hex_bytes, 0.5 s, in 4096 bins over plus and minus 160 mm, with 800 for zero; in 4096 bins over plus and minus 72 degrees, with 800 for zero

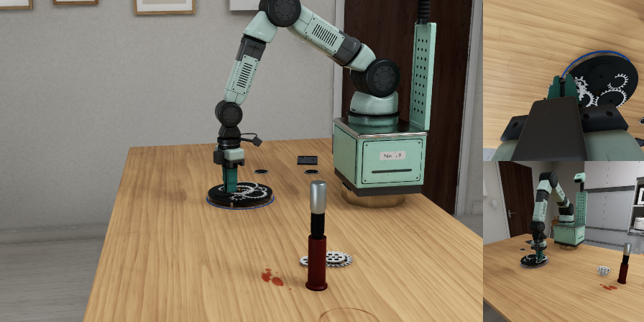R -43 521 1632, 0 100 -1, -50 0 86, 11. Camera 594, 0 26 97, 100 2 0

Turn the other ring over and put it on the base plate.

852B268907FA7FE5F3FFF
